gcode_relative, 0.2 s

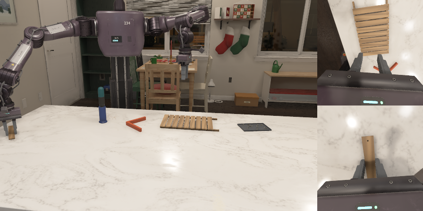R 437 -601 776, 0 0 -100, 29 -96 0, 26. L 464 294 1021, 0 0 -100, 82 -57 0, 38. Base. Camera 1721 -156 1273, -93 23 -30, 24 97 0

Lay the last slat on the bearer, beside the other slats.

T1 G91 G1 X-0.1 Y5.6 Z21.4 A0.1 B0.1 C-0.5 S21.1
